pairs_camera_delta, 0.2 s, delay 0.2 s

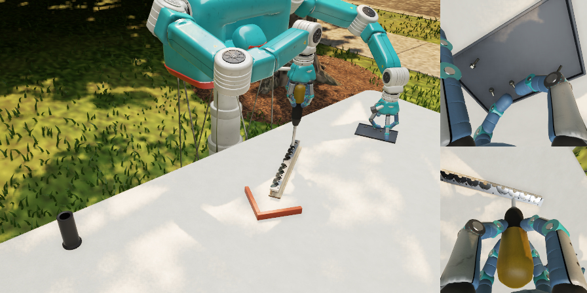R 246 -142 1195, 1 85 53, 79 -33 52, 26, tips 0 -19 123, 21 0 123, 0 21 123, -19 0 123. L 628 -69 1478, -1 85 53, -98 -10 15, 10, tips 0 12 111, 94 0 111, 0 -12 111, -96 0 108. Base. Camera 734, 0 -85 -53

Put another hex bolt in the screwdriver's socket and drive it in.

R: position x=+0 y=-1 z=+0 grip=-15 thumb thumb_x=-2 thumb_y=+24 thumb_z=-14 index index_x=-28 index_y=+0 index_z=-17 middle middle_x=-7 middle_y=-35 middle_z=-24 ring ring_x=+33 ring_y=+0 ring_z=-23 | L: position x=+0 y=+8 z=+5 rotation rx=-0.3 ry=+1.3 rz=+0.4 grip=+1 thumb thumb_x=+0 thumb_y=+0 thumb_z=+0 index index_x=+3 index_y=+0 index_z=-3 middle middle_x=+0 middle_y=+0 middle_z=+0 ring ring_x=+0 ring_y=+0 ring_z=-1 | base forward=+0 left=+0 turn_left=+0.0
